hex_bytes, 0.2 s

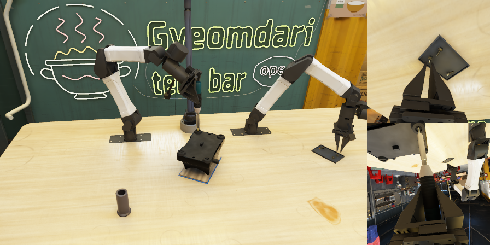R 60 506 1074, 78 55 -29, 34 1 94, 32. L 686 726 1046, 3 100 -3, -92 4 40, 11. Camera 761, 0 49 87, 100 -1 0

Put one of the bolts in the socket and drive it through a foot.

7FF7F37F7809800806B64800800800800800800D8D
